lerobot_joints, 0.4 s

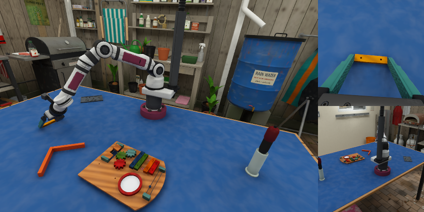R joints 36 63 81 -91 45 -65, 361 -449 15, -7 -70 -71, -99 10 0, 78. Camera 786 292 485, -85 -28 -46, -34 94 7
{"j1.pos": 36.3, "j2.pos": 63.5, "j3.pos": 80.9, "j4.pos": -90.8, "j5.pos": 44.6, "j6.pos": -65.2, "grip.pos": 98}

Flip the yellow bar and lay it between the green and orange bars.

{"j1.pos": 36.3, "j2.pos": 63.2, "j3.pos": 81.1, "j4.pos": -90.6, "j5.pos": 44.6, "j6.pos": -65.5, "grip.pos": 79}
